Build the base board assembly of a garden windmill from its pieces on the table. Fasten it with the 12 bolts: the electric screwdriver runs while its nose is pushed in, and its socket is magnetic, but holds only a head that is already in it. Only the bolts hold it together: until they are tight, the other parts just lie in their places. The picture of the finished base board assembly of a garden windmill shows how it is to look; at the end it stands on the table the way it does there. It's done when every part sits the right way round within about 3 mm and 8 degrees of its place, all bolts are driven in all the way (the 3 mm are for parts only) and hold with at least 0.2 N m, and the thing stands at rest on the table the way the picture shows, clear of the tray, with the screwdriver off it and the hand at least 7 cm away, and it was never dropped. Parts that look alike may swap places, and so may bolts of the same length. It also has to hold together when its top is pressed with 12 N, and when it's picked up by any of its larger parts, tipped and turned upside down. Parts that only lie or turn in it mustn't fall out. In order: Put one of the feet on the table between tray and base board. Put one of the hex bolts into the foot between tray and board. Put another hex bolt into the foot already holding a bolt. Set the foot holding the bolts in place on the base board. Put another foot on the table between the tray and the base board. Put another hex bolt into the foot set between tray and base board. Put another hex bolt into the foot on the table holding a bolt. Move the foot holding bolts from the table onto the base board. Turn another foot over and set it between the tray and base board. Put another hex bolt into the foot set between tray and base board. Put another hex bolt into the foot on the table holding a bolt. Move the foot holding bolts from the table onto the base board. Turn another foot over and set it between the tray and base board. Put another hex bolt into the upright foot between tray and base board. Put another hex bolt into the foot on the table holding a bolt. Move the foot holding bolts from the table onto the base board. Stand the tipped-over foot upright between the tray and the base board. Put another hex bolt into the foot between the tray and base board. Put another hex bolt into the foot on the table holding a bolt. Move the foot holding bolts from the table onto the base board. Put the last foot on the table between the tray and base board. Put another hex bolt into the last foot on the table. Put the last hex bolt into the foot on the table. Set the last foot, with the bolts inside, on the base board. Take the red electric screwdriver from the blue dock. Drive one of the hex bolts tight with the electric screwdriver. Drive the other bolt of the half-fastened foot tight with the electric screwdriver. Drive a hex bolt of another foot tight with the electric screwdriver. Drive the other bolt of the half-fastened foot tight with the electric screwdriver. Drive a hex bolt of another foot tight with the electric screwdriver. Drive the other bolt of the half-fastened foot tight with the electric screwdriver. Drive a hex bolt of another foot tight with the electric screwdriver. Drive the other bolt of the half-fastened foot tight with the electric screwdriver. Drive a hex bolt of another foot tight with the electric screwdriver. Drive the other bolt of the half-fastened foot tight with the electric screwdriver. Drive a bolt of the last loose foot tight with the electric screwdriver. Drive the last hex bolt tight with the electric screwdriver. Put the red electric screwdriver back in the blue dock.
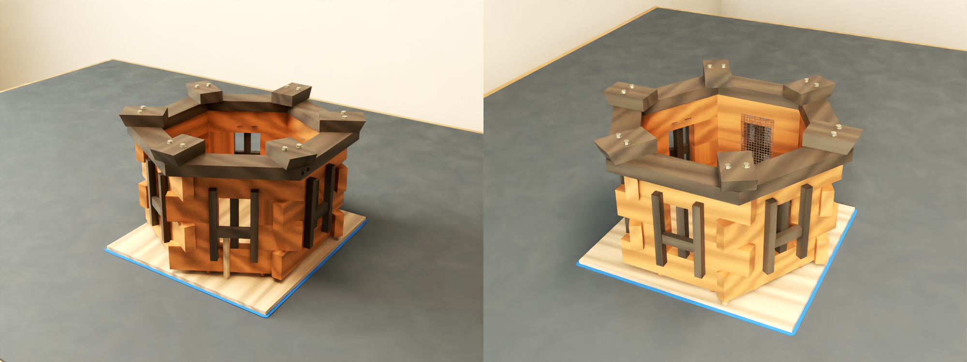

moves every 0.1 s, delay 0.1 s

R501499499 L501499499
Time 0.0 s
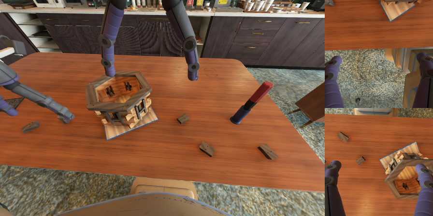C549 R497524291499600499400499505126t500426646i500574647e546485270 L425552291499600498600500493126t500575646i500426647e391477243 E504550

hold
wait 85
E508501
E532505
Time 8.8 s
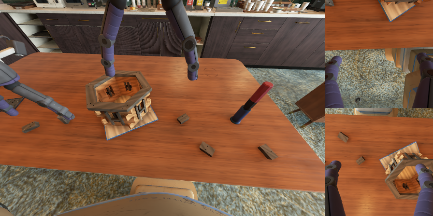C550 R497524291499600499400499505126t500426646i500574647e547485270 L425553291500600498600500493126t500575646i500426647e392477244 E504550

E565510
E595514
R501499498 E612516
E609516
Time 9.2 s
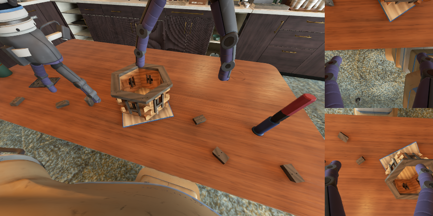C552 R516523291499600499407499536126t500426646i500574647e556484254 L448552313499600498592500461126t500575646i500426647e401476279 E523552

E585513
E551508
hold
L500498498
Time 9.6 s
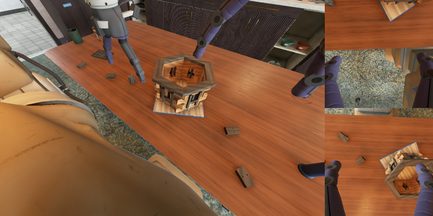C555 R532523284499600500421499562126t500426646i500574647e561483238 L473551326498600498577500437126t500575646i500426647e419475306 E540555

hold
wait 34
E491500
E468500
E435500
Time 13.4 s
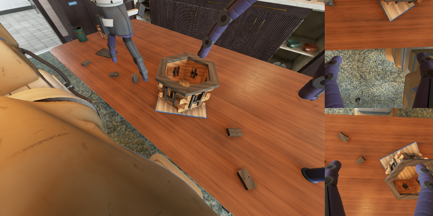C555 R532522285499600500421499561126t500426646i500574647e561483239 L473551325498600498578500437126t500575646i500426647e419475306 E539555

E403500
E383500
E382500
R501499498 E400500
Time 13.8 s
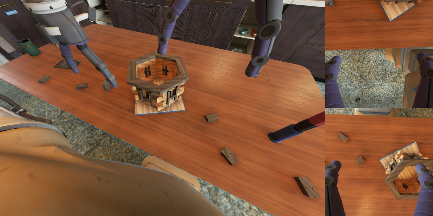C555 R510522292499600499404499527126t500426646i500574647e554483260 L440551308499600498596500471126t500575646i500426647e397475269 E517555

E433500
hold
hold
hold
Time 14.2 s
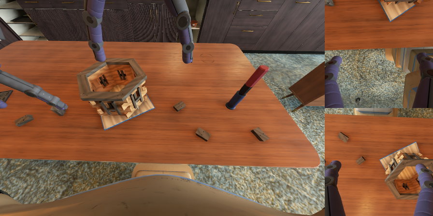C555 R493522292499600499400499498126t500426646i500574647e544483274 L421551287500600498600500499126t500575646i500426647e391475238 E500555

hold
hold
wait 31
R502497498e500496498 L501496499
R502491498e500488494 L501490499e504489497
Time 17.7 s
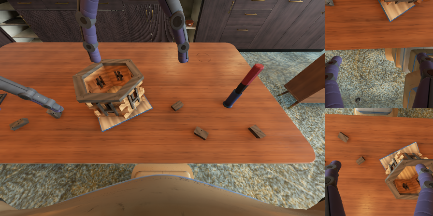C555 R492523292499600499400499497126t500426646i500574647e544483274 L420551286500600498600500500126t500575646i500426647e391475237 E500555

R501483498e500479491 L501483498e507480495
R501476498e499475493 L501477498e507473495
R501471499e499472497 L501472499e505468497
R501469499e498470500 L501468499e505465498
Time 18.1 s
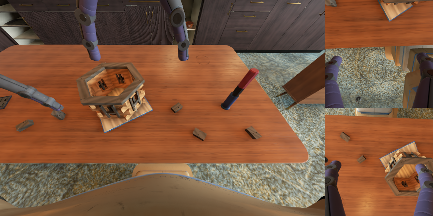C555 R492522293499600499400499497126t500426646i500574647e544481272 L420550287500600498600500500126t500575646i500426647e394473235 E500555

R502465499e498467501 L501464499e504461499
R502465499e497464503 L501465499e500459501
R501464499e496462504 L501465499e497456504
R501468499e495461506 L502468499e495456505
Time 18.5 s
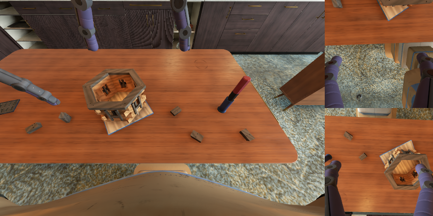C555 R492517294499600499400499497126t500426646i500574647e545480271 L420546289500600498600500500126t500575646i500426647e396472235 E500555

R501472499e495460505 L501472499e495456506
R501478499e496463505 L501477499e494459505
R501484499e495470507 L501483499e494465505
R501492499e495480509 Le494474505
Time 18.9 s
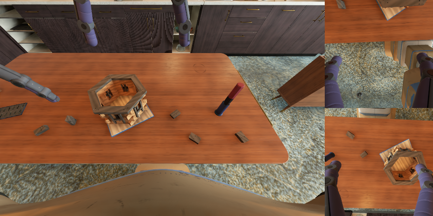C555 R492518296499600499400499497126t500426646i500574647e545479271 L420546290499600498600501500126t500575646i500426647e396472237 E500555

Le495483504
hold
R502499498
hold
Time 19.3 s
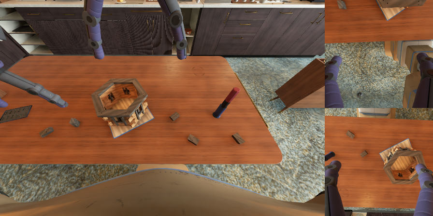C555 R492523296499600499400499497126t500426646i500574647e544480272 L420552290500600498600500500126t500575646i500426647e395473238 E500555

hold
hold
hold
hold
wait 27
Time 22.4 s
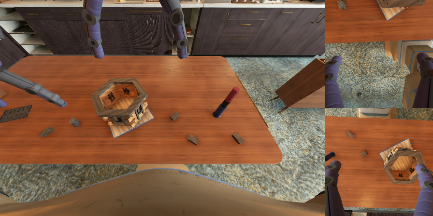C555 R492523296499600499400499497126t500426646i500574647e544480272 L420551290500600498600500500126t500575646i500426647e395473238 E500555

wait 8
L500498499
L497496500502498499500
L493495501504496497500
L489494502505495496500
L485494503506494495500e487508485
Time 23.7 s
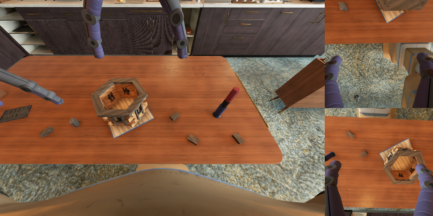C555 R492523296499600499400499497126t500426646i500574647e544480272 L417550291503600502600497505126t500575646i500426647e391475235 E500555

Re499504504 L481493504508492493500
L479493504509491492500e481517477
L476495503510490490500
L474498503511490489500e476526474
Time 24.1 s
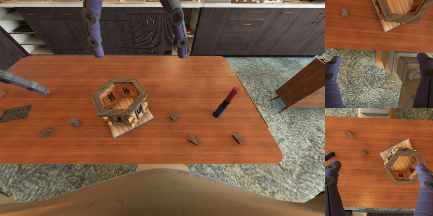C555 R492523296499600499400499497126t500426646i500574647e544481273 L407548294517597518596480517126t500575646i500426647e383482225 E500555

L474502503511490487500
L477506504510491487500
L480511506509493486500e474541485
L485516508509495485500
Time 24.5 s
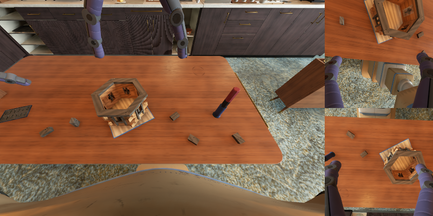C555 R492523296499600499400499497126t500426646i500574647e544481273 L399551296531590532589461523126t500575646i500426647e372497217 E500555

R502499499 L492520511508497486500e476549498
L500523514507500487500e477550508
L508526518505503488500e480549517
L516526521504506490500e484545525
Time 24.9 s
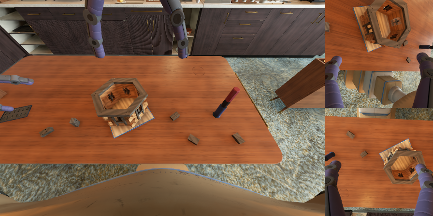C555 R492523296499600499400499497126t500426646i500574647e544481273 L398561303549578540579441519126t500575646i500426647e363518219 E500555

L524525522504508493500e488540532
Re498500501 L530522524504510496500e491533538
L534519524503513499500
L534518522502514503500
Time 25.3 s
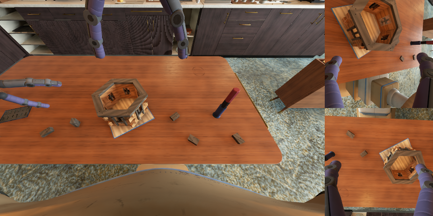C555 R493523296499600499400499497126t500426646i500574647e545481273 L412572314560572534576435502126t500575646i500426647e359531233 E500555

L533514521503514507500e503506547
Re498502501 L528511518503513510500e506496542
L524508516504513513500
L518505516504513517500e512479540
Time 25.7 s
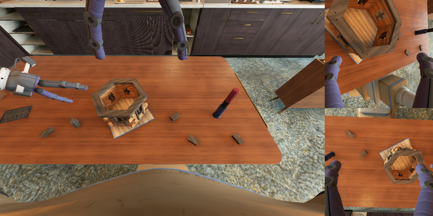C555 R492523296499600499400499497126t500426646i500574647e544481273 L421577320557578527582444487126t500575646i500426647e362532251 E500555

L510501516504511519500e514471534
L501501513504508518500e513471525
L495499511504507518500e513472519
L491496510505506518500e514471515
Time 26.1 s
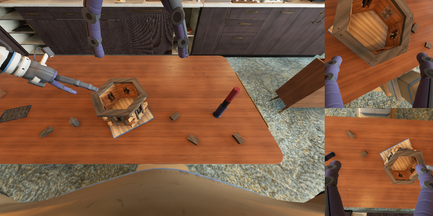C555 R492523296499600499400499497126t500426646i500574647e544481272 L422578327539589524591468472126t500575646i500426647e367520262 E500555

L487494509504504518500e514474511
L486491508504502516500e512475508
L486491507504501514500
L488491505503501511500e509482504
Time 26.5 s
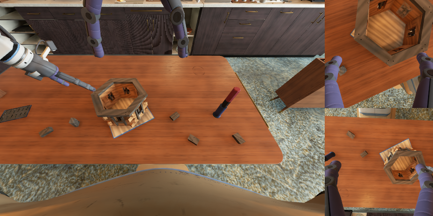C555 R492523296499600499400499497126t500426646i500574647e544481272 L415575331519594529594491467126t500575646i500426647e371510266 E500555

L490493503502501509500
L493494502502500506500
L497496500501500503500
L500498499
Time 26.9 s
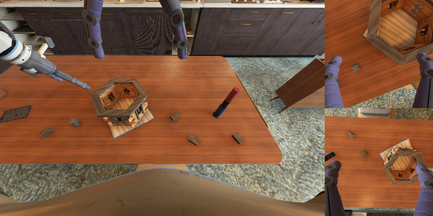C555 R492523296499600499400499497126t500426646i500574647e544481273 L411574332511595530594500466126t500575646i500426647e373507266 E500555

hold
hold
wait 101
R502501498498502502500
R502503498495504503500t500501500i500499500
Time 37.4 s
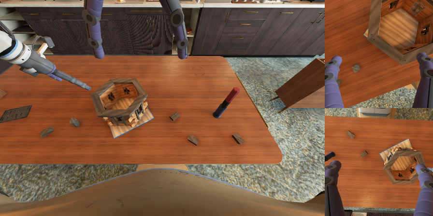C555 R492523296498600498400498498126t500426646i500574647e545481273 L411574332511595530594500466126t500575646i500426647e373507266 E500555

R503508497490508506500t500503501i500495502
R504513497484513509500t500508503i500488504
R505517497479517511500t500514504i500479505
R505519496475518511500t500517504i500473504
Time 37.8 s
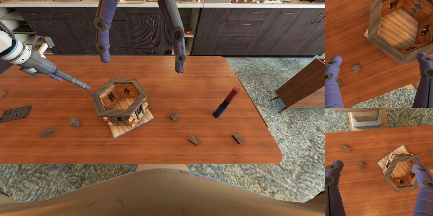C555 R493529295483595476403488520104t500437650i500558651e550483279 L411574332511595530594500466126t500575646i500426647e373507266 E500555

R505520496473518510500t500518503i500472502e525513523
R506521497473518509500t500515500i500477499
R506521498475520508500t500485495i500524494e525508514
R506522499478524507500t500484496i500522496e526501505
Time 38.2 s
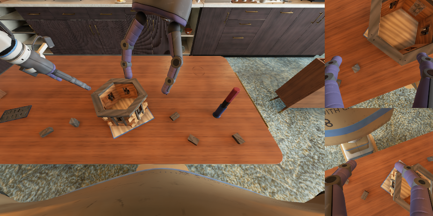C555 R493536294464580452412489546075t500448650i500540652e560486286 L411574332511595530594500466126t500575646i500426647e373507266 E500555

R506523501479525505500t500497496i500515495 Le503496501
R507523502479525504500t500497498i500509497
R508526504479525503500t500495498i500508498
R510529505480525501500t500497499i500502499
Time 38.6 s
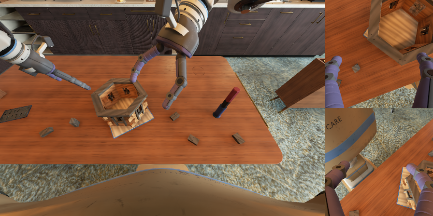C555 R494546296441561447435503576109t500436646i500562647e573488288 L411573332511595530594500466126t500575646i500426647e373506265 E500555

R511532506481526498500i500500499
R514536506483527495500t500505500i500498500
R517539505484528493500t500506501i500497501
R519539504485527492500t500510501i500489502
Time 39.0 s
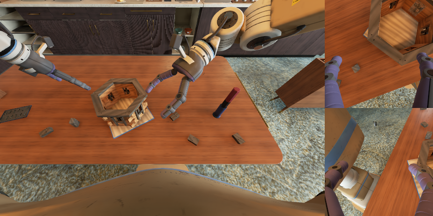C555 R499560299426552458469529591103t500440646i500560647e587494292 L411574332511595530594500466126t500575646i500426647e373506265 E500555

R521541503488525490500t500516501i500477502
R524544503491523486500t500522500i500467499
R526545501494522484500t500521498i500469496e521512499
R526544498495521484500t500495499i500509498e521515500
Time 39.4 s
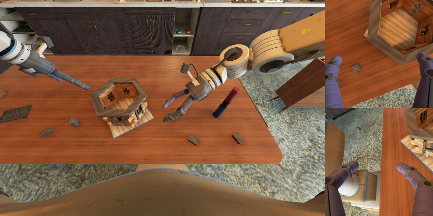C555 R509582302424562478510545589044t500466646i500526646e597500292 L411574332511595530594500466126t500575646i500426647e373506265 E500555

R528544496497518483500e519517500
R530543496500514481500t500497500i500510500e514516501
R532541495503512481500t500499500i500505500e511516502
R534538495504511481500t500501500i500498500e510516503
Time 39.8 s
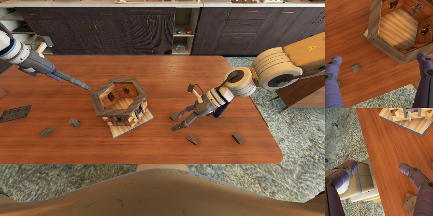C555 R519598301436577490536540584068t500457646i500542647e604507292 L411573332511595530594500466126t500575646i500426647e373506265 E500555

R536538494505509480500t500502500i500496500e508520505
R536537493508506480500t500508499i500489499e504522506
R537536493510504480500t500515498i500479497e500524508
R538534493512502480500t500523495i500468491e496527510
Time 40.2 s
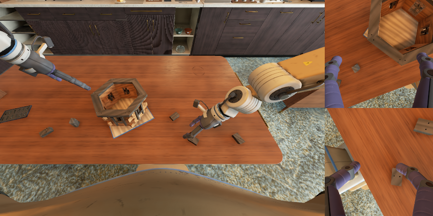C555 R536617299462592506554516583043t500468645i500527645e608517294 L411573332511595530594500466126t500575646i500426647e373506265 E500555

R534534494511501482500t500500501i500504501e494532511
R526536495508500486500t500492502e494539510
R516531496505500491500e497538506
R507522497
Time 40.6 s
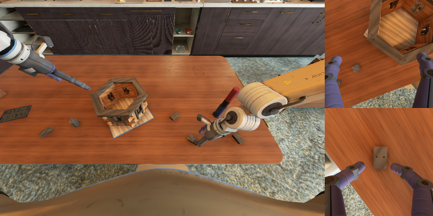C555 R546629297478596516555499583053t500465646i500534647e607530297 L411572332511595530594500466126t500575646i500426647e373505265 E500555

R502512498
Rt500499500
hold
hold
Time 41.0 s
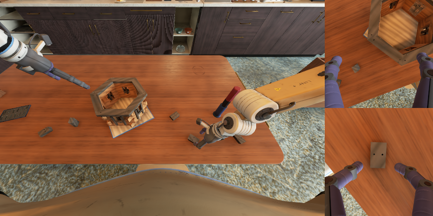C555 R546631297479596516555498583055t500464646i500535647e607533297 L411572332511595530594500466126t500575646i500426647e373505265 E500555

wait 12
R500502499
R499507500
R497512501
R496515501
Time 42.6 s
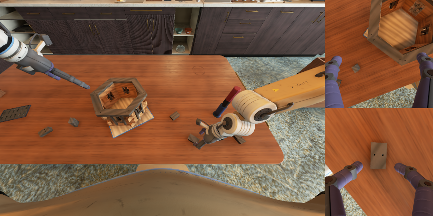C555 R546633298479596516555498583055t500464646i500535647e606536298 L411572332511595530594500466126t500575646i500426647e373505265 E500555

R495516501
R496514501
R498510500
R500504499500500500500
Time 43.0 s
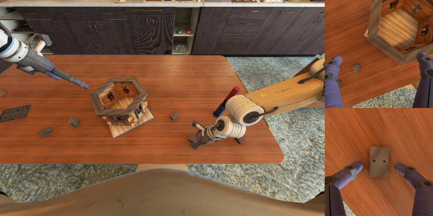C555 R544640298479596516555498583055t500464646i500535647e604541298 L411572332511595530594500466126t500575646i500426647e373505265 E500555

hold
hold
Rt500511500i500489500
Rt500512500i500488500
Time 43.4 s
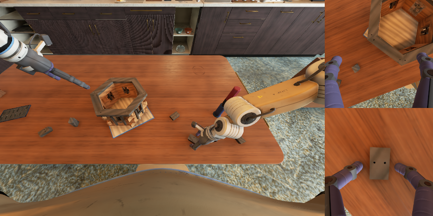C555 R544641298479596516555498583055t500464646i500535647e604542299 L411572332511595530594500466126t500575646i500426647e373505265 E500555

Rt500512500i500488500
Rt500503499i500496499
Rt500511497i500484495
Rt500520492i500471488
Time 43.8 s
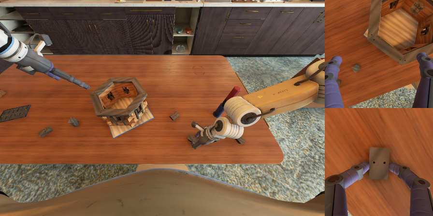C555 R544641298479596516555498583030t500476646i500523646e604542299 L411572332511595530594500466126t500575646i500426647e373505265 E500555

Rt500527488i500463481
hold
Ri500463482
Ri500463481
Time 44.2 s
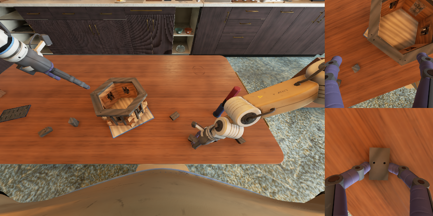C555 R544641298479596516555498583027t500478645i500522646e604542299 L411572332511595530594500466126t500575646i500426647e373505265 E500555

hold
hold
hold
hold
hold
hold
hold
hold
hold
hold
hold
hold
hold
hold
Rt500525489
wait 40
R501497499
R501491499
R499482501
R496469504500501500500
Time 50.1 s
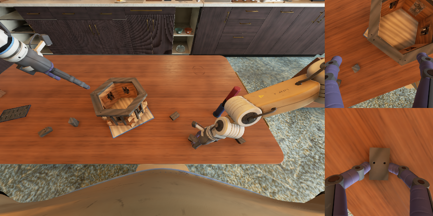C555 R544638298479596516555499583027t500478645i500522646e604539299 L411572332511595530594500466126t500575646i500426647e373505265 E500555

R490460510500502500500
R482460519500503500500e480463506
R475463526500504500500
R473464529500504500500
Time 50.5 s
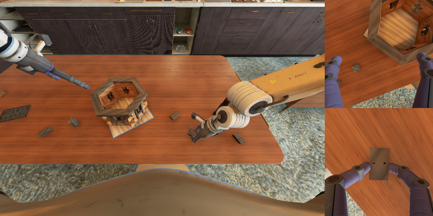C555 R538623304479596517558499581027t500478645i500522646e597524301 L411571332511595530594500466126t500575646i500426647e373505265 E500555

R473463530500504499500
R475464529500504500500
R474463531500504500500
R473463530500504500500
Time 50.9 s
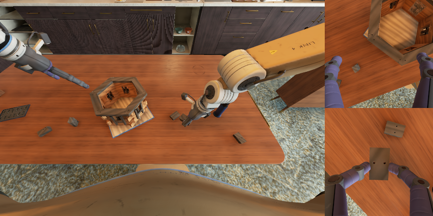C555 R526606319481597518563499577027t500478645i500522646e588514301 L411571332511595530594500466126t500575646i500426647e374505265 E500555

R471463530500504500500
R473465528501504500500
R477469524501504500500
R485478516
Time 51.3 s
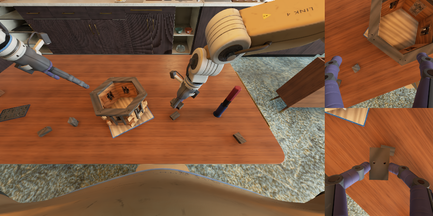C555 R515592331482597518568498574027t500478645i500522646e577507300 L411571332511595530594500466126t500575646i500426647e374505265 E500555

R491486509501502501500
R497493504
hold
R501499499
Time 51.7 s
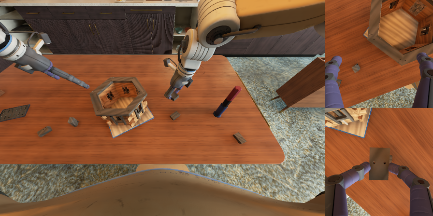C555 R512589333482596519569499572027t500478645i500522646e575505299 L411571332511595530594500466126t500575646i500426647e374505265 E500555

hold
hold
hold
B500501500
B499506500
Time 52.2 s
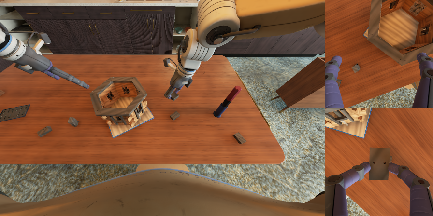C555 R512589333482596519569498572027t500478645i500522646e574505299 L411571332511595530594500466126t500575646i500426647e374505265 E500555

B499514500
B498524500
B497533499
L498499499500500500500 B496541499
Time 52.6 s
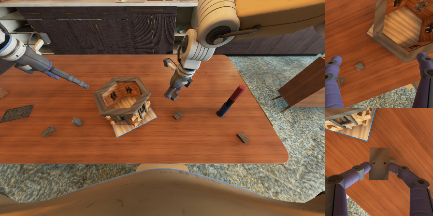C555 R512589333481596519569499573027t500478645i500522646e574505299 L410571332511595530594500466126t500575646i500426647e373505265 E500555

B495548500
B494555500
L499499498 B494560499
B494564499
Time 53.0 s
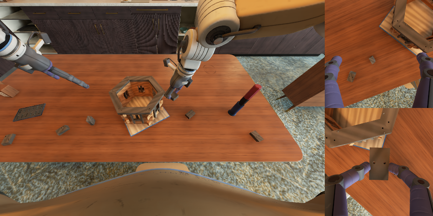C555 R512589333482596519569499573027t500478645i500522646e574505300 L411571332510595530594501466126t500575646i500426647e373505265 E500555

B494565499
B493566500
B493565500
B494564499
